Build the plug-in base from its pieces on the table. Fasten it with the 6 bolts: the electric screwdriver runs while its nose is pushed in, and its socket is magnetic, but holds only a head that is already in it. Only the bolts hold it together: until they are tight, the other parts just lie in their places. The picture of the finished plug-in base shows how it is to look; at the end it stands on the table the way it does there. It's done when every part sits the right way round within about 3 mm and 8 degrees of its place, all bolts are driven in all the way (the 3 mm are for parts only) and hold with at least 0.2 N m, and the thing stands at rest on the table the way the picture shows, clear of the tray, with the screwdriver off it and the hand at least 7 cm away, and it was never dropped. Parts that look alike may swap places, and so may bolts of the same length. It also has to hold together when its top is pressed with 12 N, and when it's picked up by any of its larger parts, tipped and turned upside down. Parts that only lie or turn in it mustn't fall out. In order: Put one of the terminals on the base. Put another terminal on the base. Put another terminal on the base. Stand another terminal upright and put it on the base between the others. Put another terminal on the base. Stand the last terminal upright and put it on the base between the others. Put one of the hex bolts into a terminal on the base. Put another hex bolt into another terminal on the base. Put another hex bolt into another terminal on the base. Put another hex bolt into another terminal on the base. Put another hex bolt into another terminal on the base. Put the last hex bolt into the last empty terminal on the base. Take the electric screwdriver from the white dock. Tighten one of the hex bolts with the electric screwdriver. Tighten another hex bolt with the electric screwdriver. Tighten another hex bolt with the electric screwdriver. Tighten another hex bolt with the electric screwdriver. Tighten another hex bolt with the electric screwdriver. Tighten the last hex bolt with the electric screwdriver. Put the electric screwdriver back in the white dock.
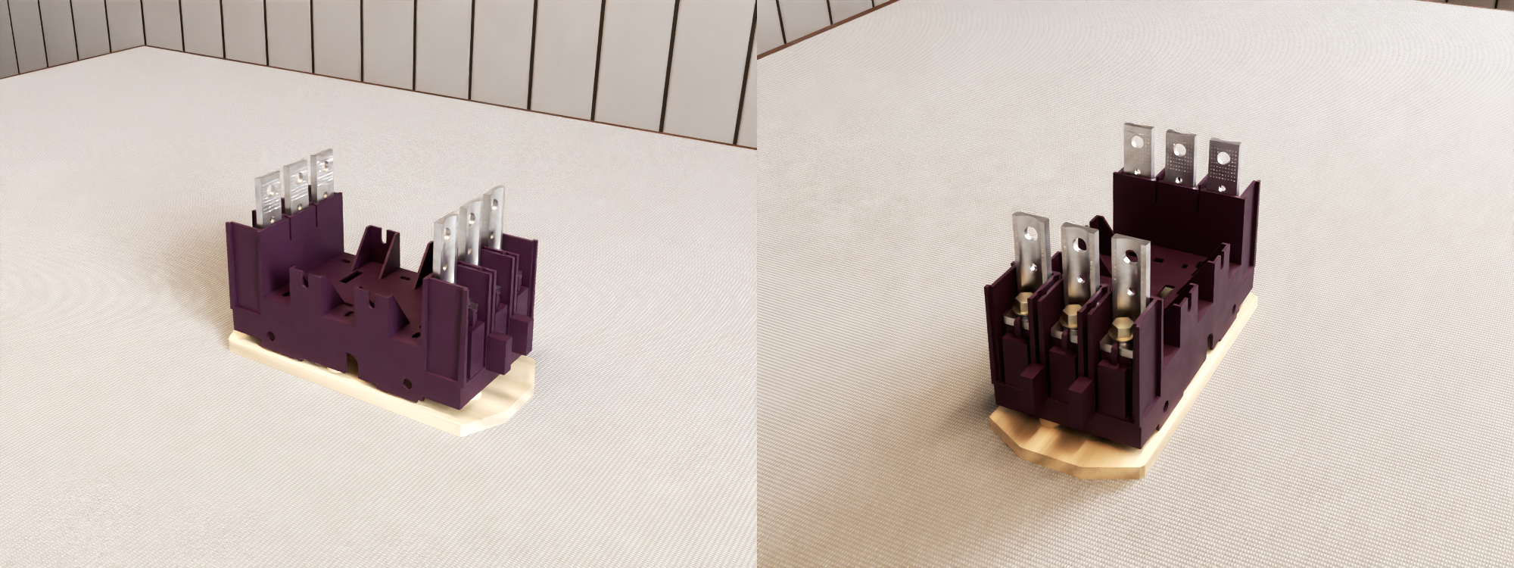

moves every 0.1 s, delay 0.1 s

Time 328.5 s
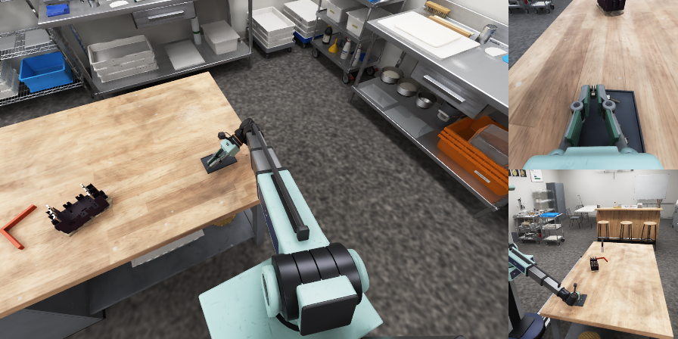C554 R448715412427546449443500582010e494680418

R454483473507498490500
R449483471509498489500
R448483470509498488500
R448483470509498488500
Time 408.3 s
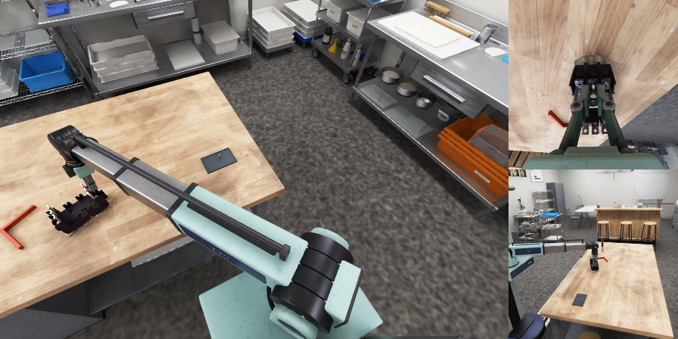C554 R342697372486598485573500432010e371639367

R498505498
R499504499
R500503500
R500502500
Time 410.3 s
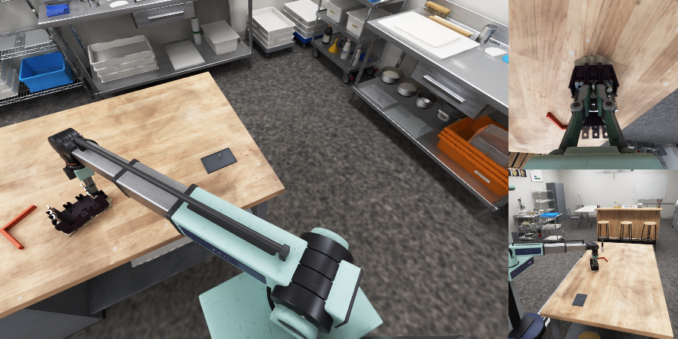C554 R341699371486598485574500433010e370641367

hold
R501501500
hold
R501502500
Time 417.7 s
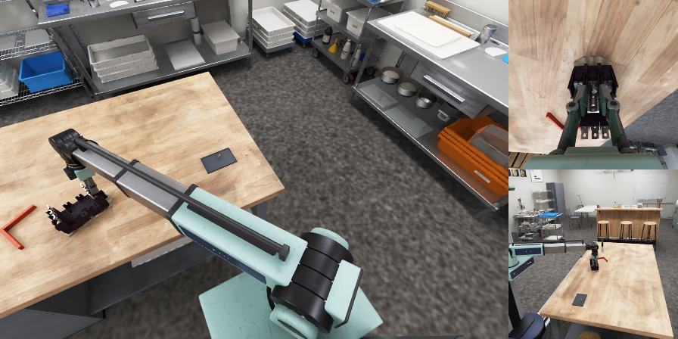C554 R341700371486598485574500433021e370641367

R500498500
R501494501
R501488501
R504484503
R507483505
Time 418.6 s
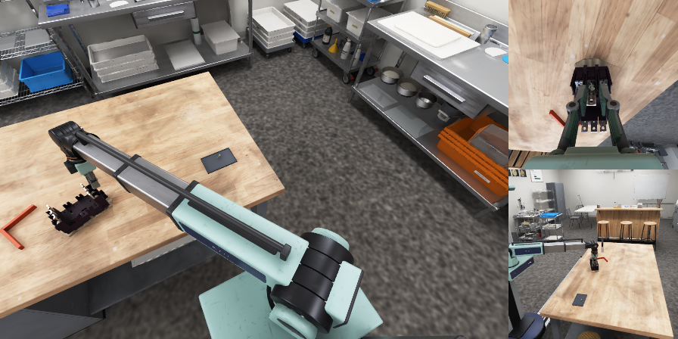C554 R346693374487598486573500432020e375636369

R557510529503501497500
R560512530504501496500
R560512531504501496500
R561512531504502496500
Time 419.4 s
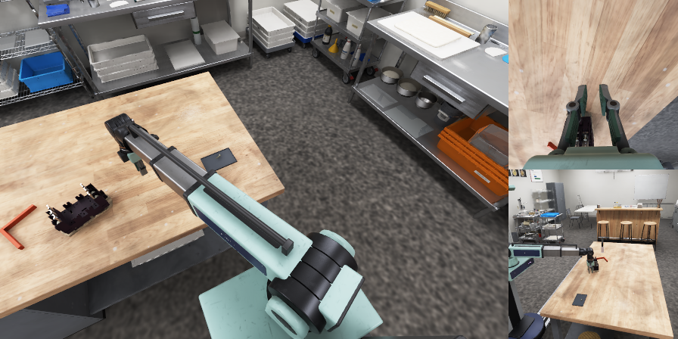C554 R388700396495600495571500430020e411641382

R560511531504502496500
R560511531504502496497
R561511531504502496500
R561511531504501496500
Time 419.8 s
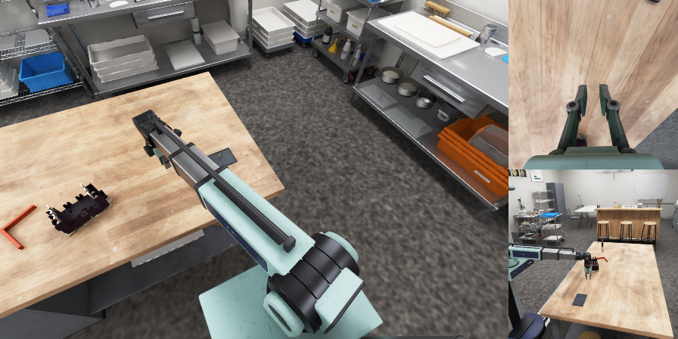C554 R409704406499600499570500428020e428645389

R561511531504501496500
R560511531504501496500
R560512531504502495500
R560512531503502495500
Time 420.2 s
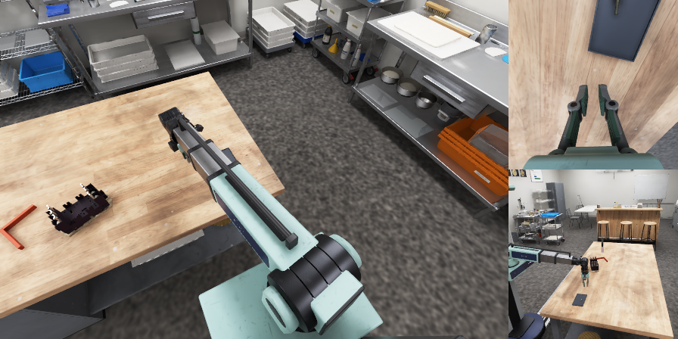C554 R428708416503600503569500428017e440647394

R558512531503502495500
R556511529503501496500
R548511524503501497500
R539510519503501497500
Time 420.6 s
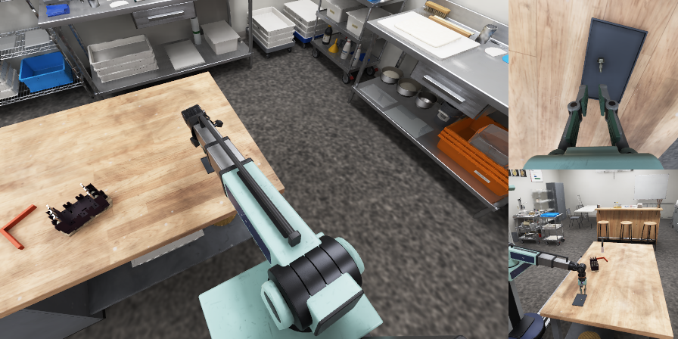C554 R448712426508599507567499426017e455651401

R526509513
R514506508
R505504503
hold
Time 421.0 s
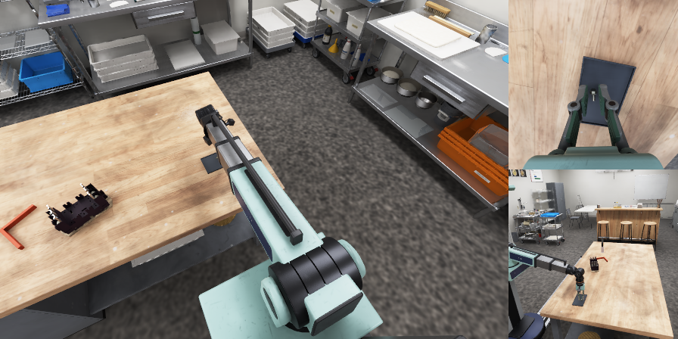C554 R459715432510599509567500425017e463654404

hold
R500500500
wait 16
R500501500
R500503500
R500507500
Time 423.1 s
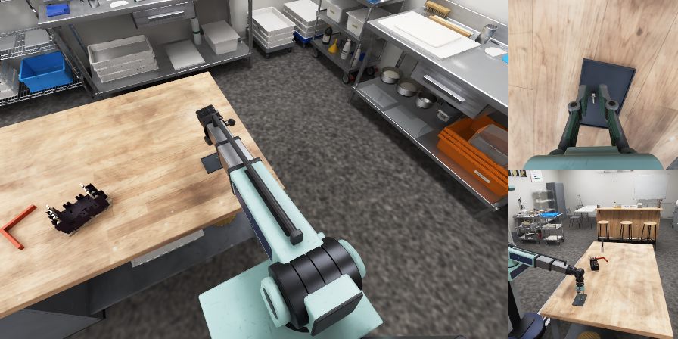C554 R459715432511599509567500425017e463654405

R500511500
R499514500500499500500
R499512500
R499509500
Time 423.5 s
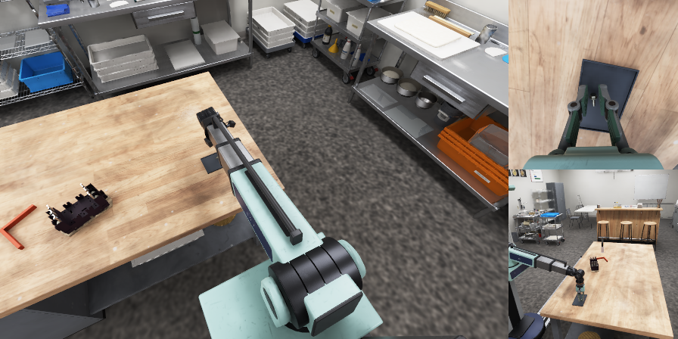C554 R459719432511599509567500426017e463657405

hold
hold
hold
R500500500500500500495
hold
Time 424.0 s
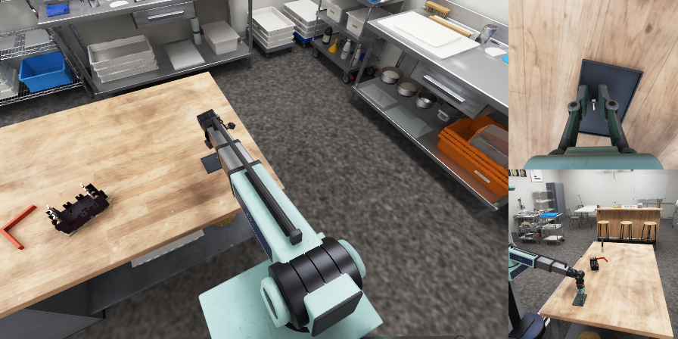C554 R459721432511599509567500426017e463659405

hold
hold
hold
R498500498
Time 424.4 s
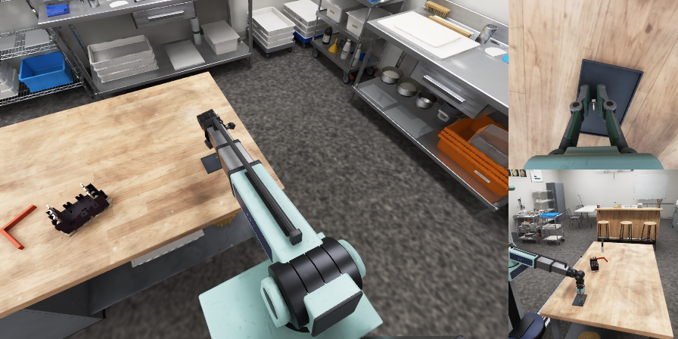C554 R459721432511599509567500426012e463659405

R497500497
hold
hold
R500500500500500500488
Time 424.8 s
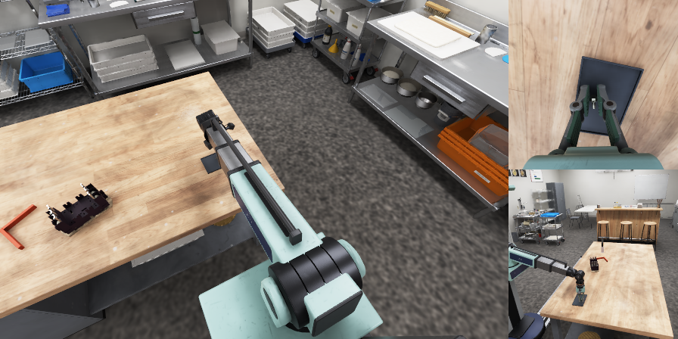C554 R458721431511599509567500426012e462659404

hold
hold
hold
hold
hold
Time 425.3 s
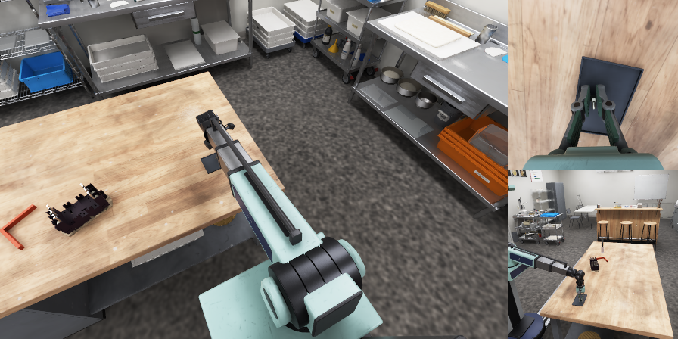C554 R458721431511599509567500426010e462659404

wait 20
R500498500
R500496500
R498493499500501501500
R496490498499503502500
R492489496497506503500
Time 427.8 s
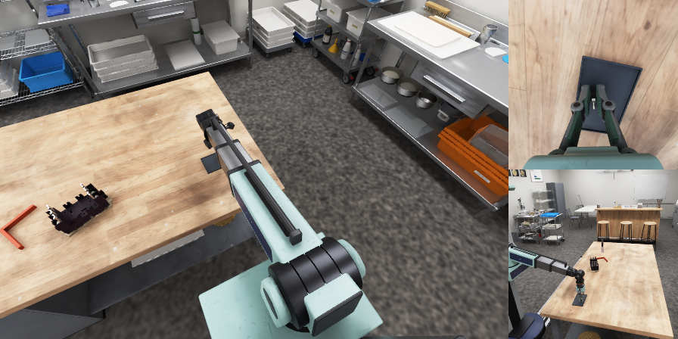C554 R458719431510599509567500426010e462658404

R487489494496510505500
R481491491495514506500
R475492489495518507500
R471492487496521506500
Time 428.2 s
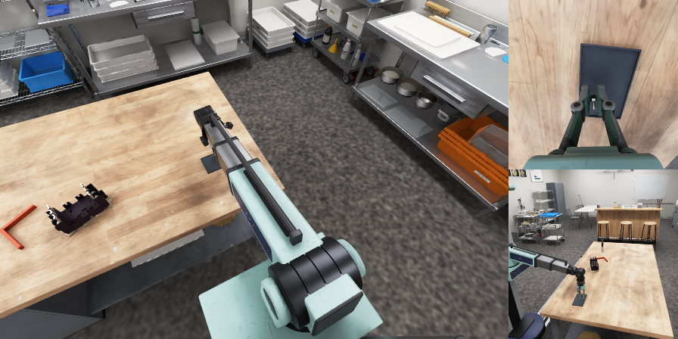C554 R453716429505600504557500418010e461654405

R469492487497523505500
R467491485499523503500
R466491484499524501500
R466491483500524500500
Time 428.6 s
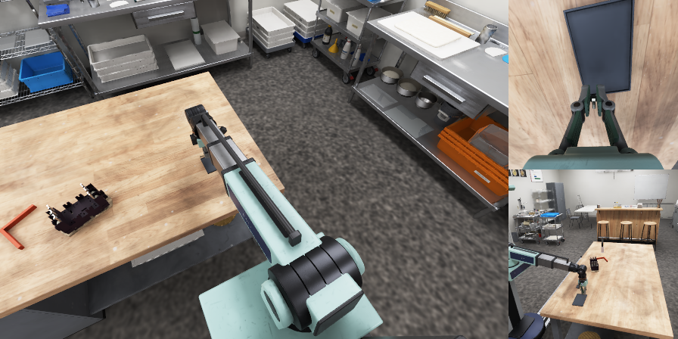C554 R440712423501600500529500404010e452651402

R466492484500524500500
R466492484500524500500
R466492485500524501500
R466491485500524501500
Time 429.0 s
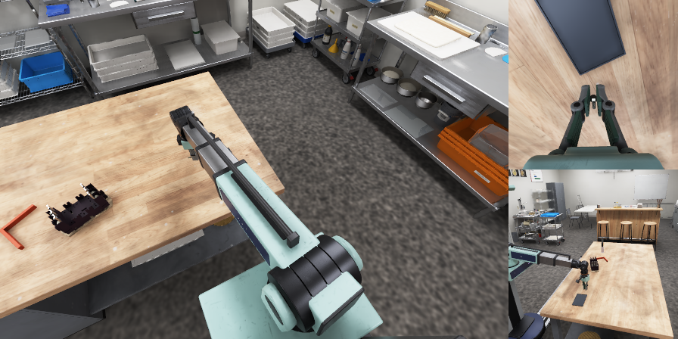C554 R430710419501600500504500400010e444649398

R467491485500524500500
R467492484500524500500
R467492485500524500500
R467492484500524501500
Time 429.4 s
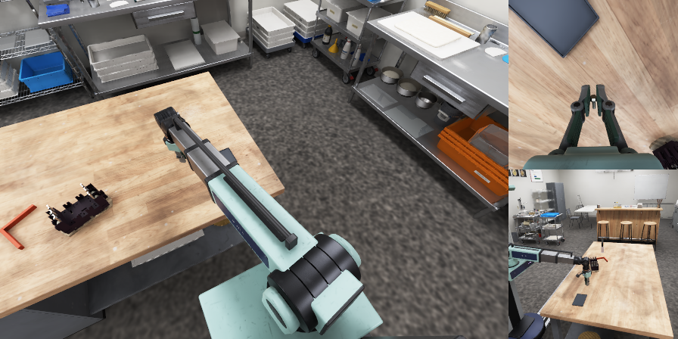C554 R419707413501600501476501403010e434647394

R466492484499524500500
R466492484499524500500
R466492484499524499500
R467492485499524499500
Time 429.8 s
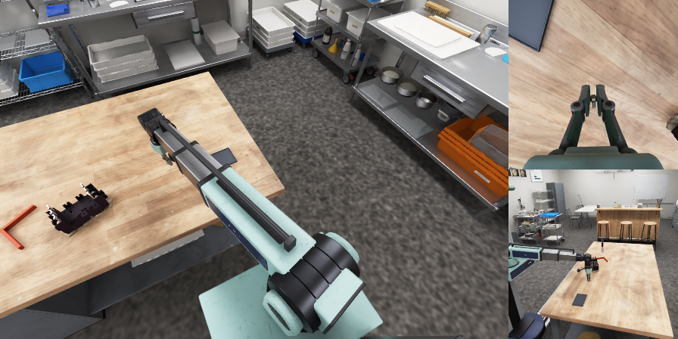C554 R406704407501600500446501416010e421644389

R467492485498523498500
R468493486496523496500
R468493486494522495500
R469493487492522494500
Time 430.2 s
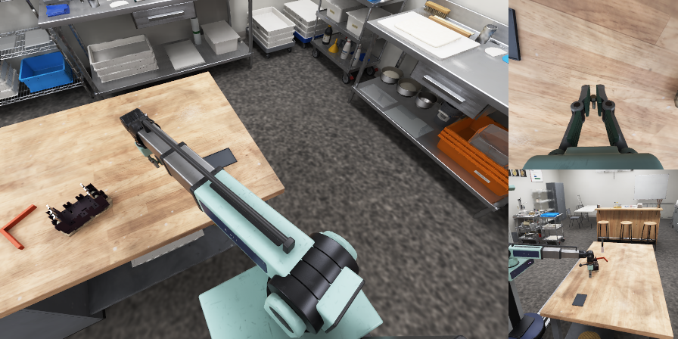C554 R394701402505600495425501434010e409642387

R470493487490521493500
R471493488489520493500
R472494489488519494500
R473494490487519494500
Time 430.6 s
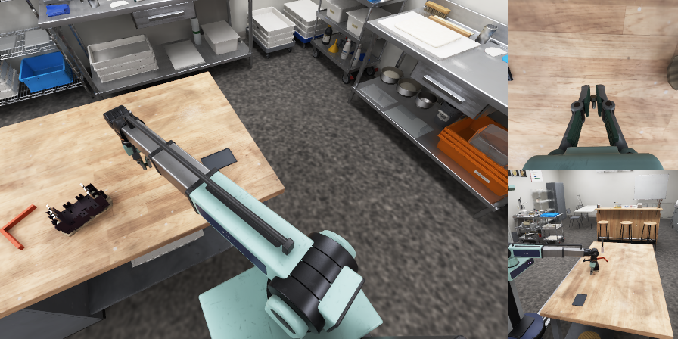C554 R384699398510598482411501455010e397641391

R474494490486519495500
R474494490486518495500
R475494490485518496500
R475495490485518497500
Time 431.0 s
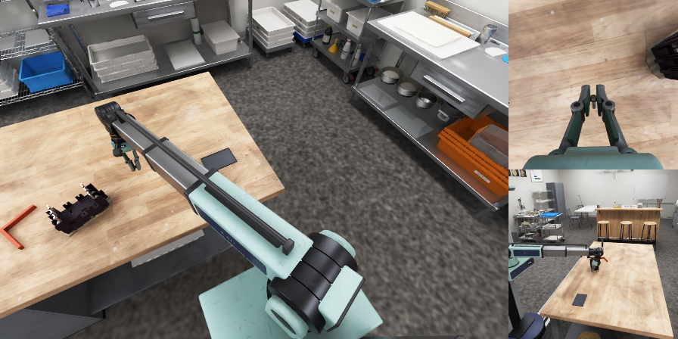C554 R376697395510594466404501473010e390641396

R476496491484518498500
R476495491484517498500
R477495491483517499500
R477495490483517500500
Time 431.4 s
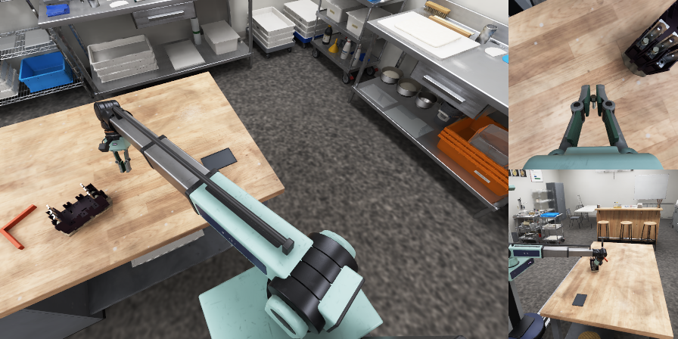C554 R367695391503584446400501496010e383645405

R478495491483517501500
R478495491482516502500
R479496491482516503500
R480497491482516504500
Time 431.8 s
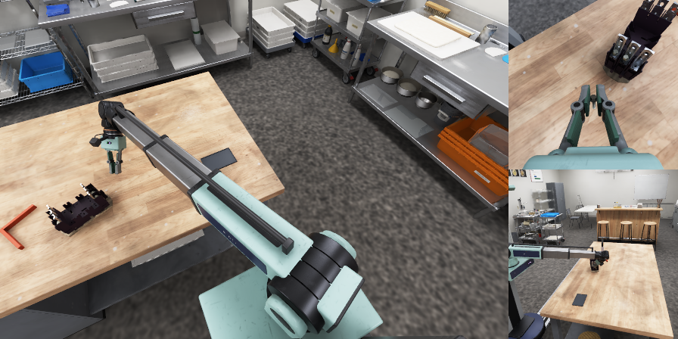C554 R360694388491573432401500514010e383648409

R480496491482516504500
R480496492482516505500
R481496492482515506500
R482497491482515507500
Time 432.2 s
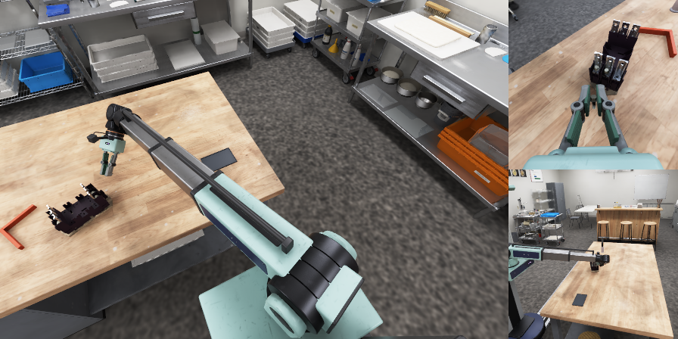C554 R352692385471554421406500534010e386658412

R482497491482515508500
R483498492482514509500
R483498492482514510500
R484498493482513511500
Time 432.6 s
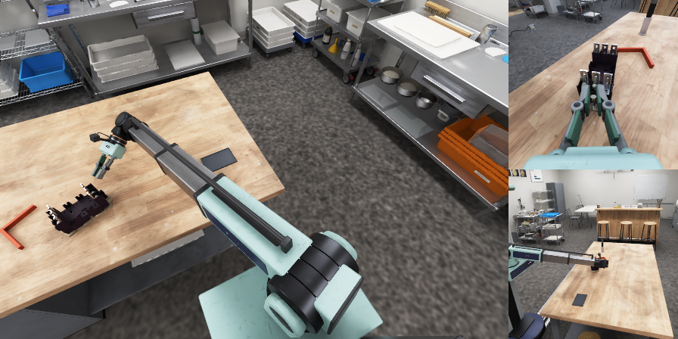C554 R346691382453532418413500550010e389668411

R486499492482512512500
R486499493483511512500
R487500493484511512500
R488501493486510511500
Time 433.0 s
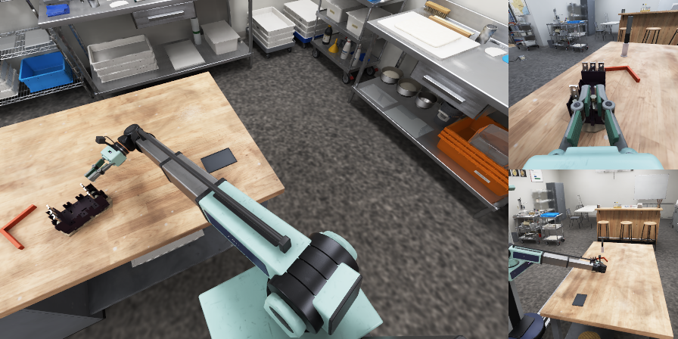C554 R341691379441511420420500560009e392677408

R491506494489508509500
R493510496492505507500
R496514498495503504500
R498513499
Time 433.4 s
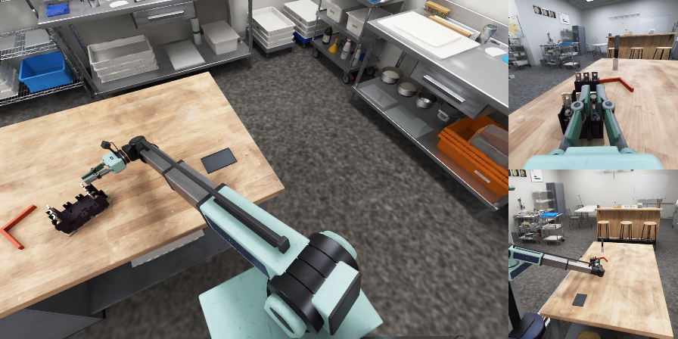C554 R338694377433493426426500567009e393689403

R499511499
R500507500
hold
R500501500
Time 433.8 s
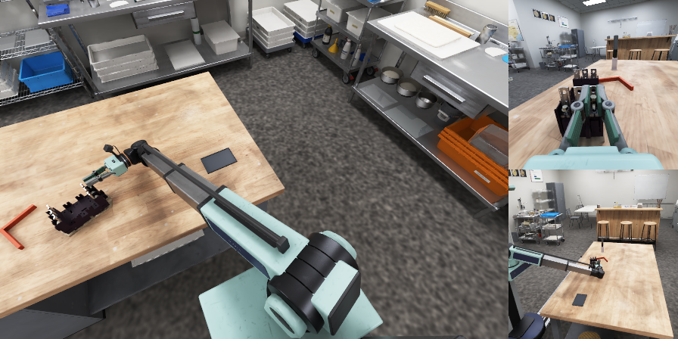C554 R338697377433493426426500567009e393692403

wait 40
R500501500
R499502499
R498503498501500501500
R497504497
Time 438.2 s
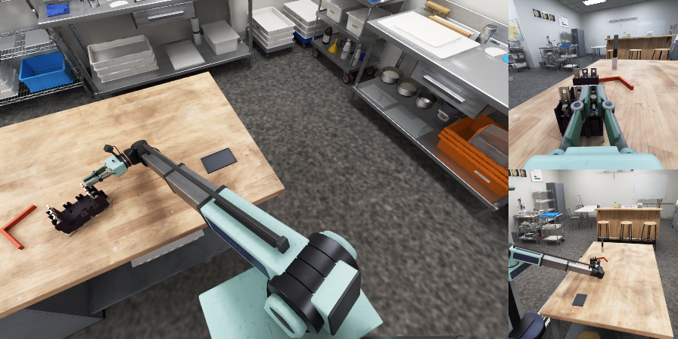C554 R338697377433493426426500567009e392693402

R497504497
R497505497
R498505498
R499504499
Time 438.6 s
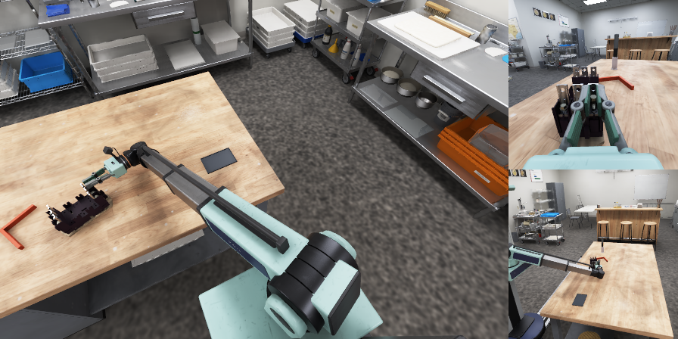C554 R337699376433493426426499567009e391694402

R500503500
hold
hold
R500502501500500500500
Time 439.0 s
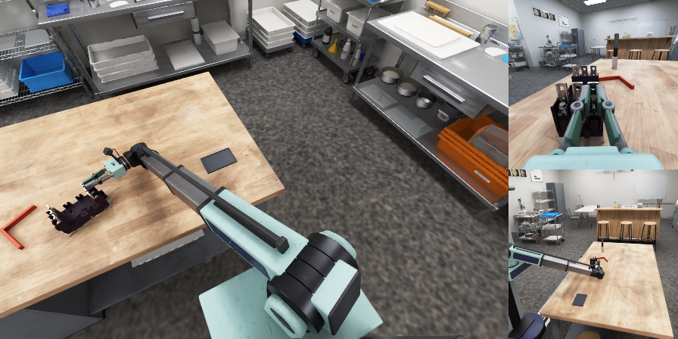C554 R337699376433492426426499567009e391695402

hold
R501502501
hold
R501501501
R501501502
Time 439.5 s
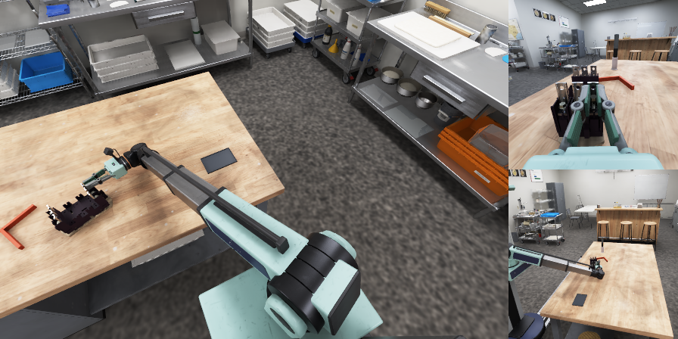C554 R337699376433492426426499567009e391695402

hold
R502501501
R501501501
R501500501
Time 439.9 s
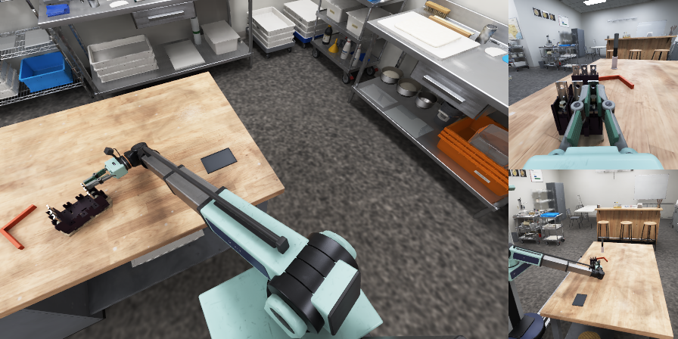C554 R337700376433493426426499567009e392695402

hold
hold
hold
R500501500
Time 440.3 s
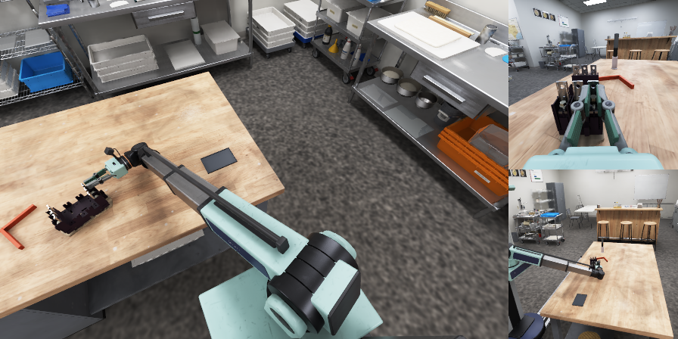C554 R337700376433492426426499567009e392695402

R500502500
R499502500
R499502500
hold
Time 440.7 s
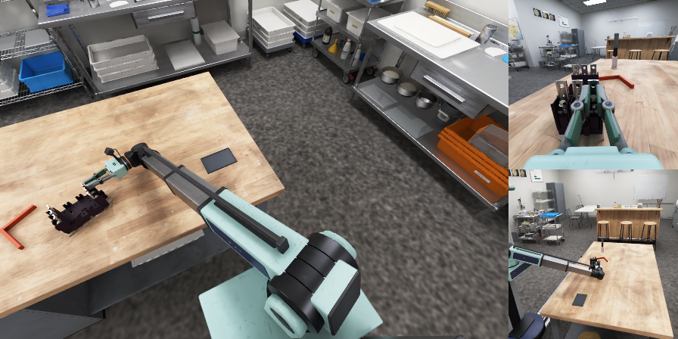C554 R337700376433492426426499567009e392696402

R500501499
hold
hold
hold
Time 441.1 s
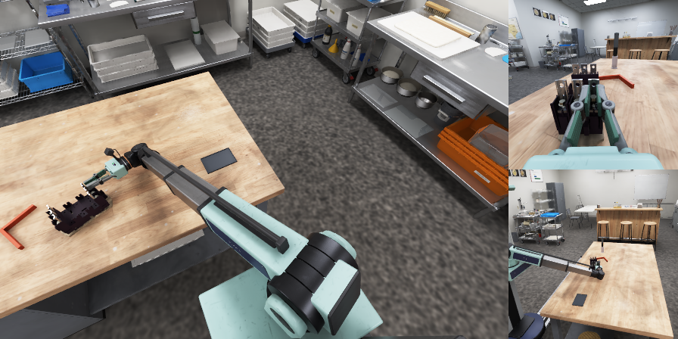C554 R337701376433493426426499567009e391696402

hold
hold
hold
hold
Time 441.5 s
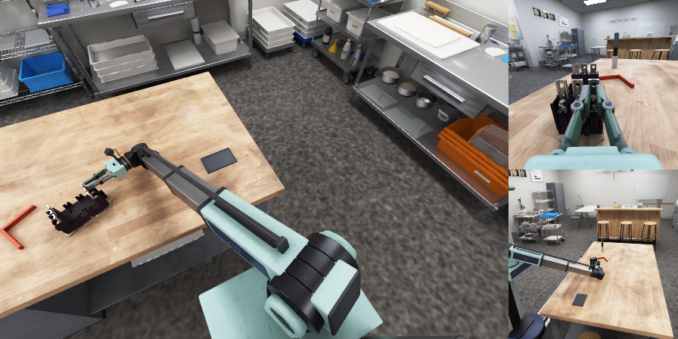C554 R337701376433493426426499567009e391696402

hold
hold
hold
hold
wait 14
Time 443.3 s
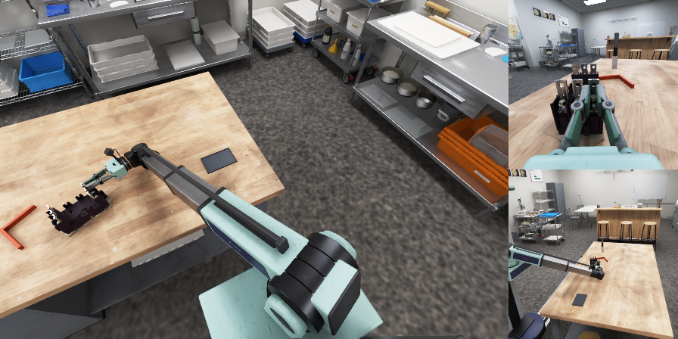C554 R337701376433493426426499567009e391696402

hold
hold
hold
hold
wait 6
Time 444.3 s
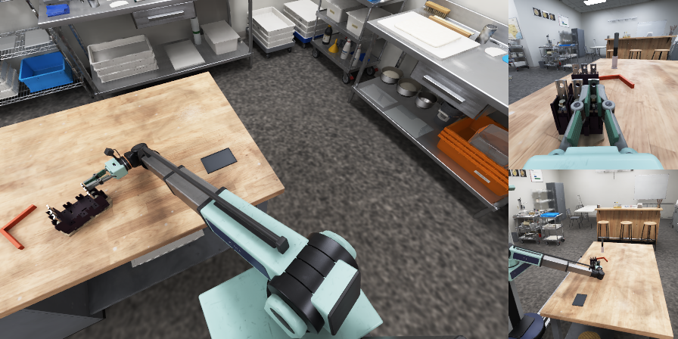C554 R337701376433492426426499567009e391696402

hold
hold
hold
hold
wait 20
